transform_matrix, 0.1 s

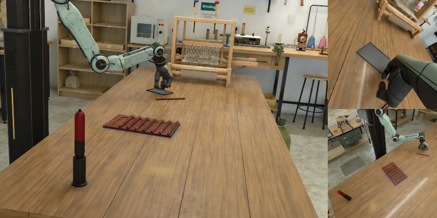R 510 403 38, -7 -21 -97, 34 91 -22, 1, tips 22 42 129, 24 71 131, 8 52 90, -13 49 79. Base. Camera 1140 -1741 566, -26 93 -28, 96 29 7
matrix: -0.937 0.341 -0.070 0.510 0.348 0.913 -0.214 0.403 -0.009 -0.225 -0.974 0.038; gripper: 0.001; thumb: 0.022 0.042 0.129; index: 0.024 0.071 0.131; middle: 0.008 0.052 0.090; ring: -0.013 0.049 0.079
base: 0.000 0.000 0.000

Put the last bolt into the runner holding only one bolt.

matrix: -0.835 0.521 -0.176 0.508 0.550 0.796 -0.253 0.416 0.008 -0.308 -0.951 0.041; gripper: 0.002; index: 0.024 0.072 0.131; middle: 0.007 0.052 0.089
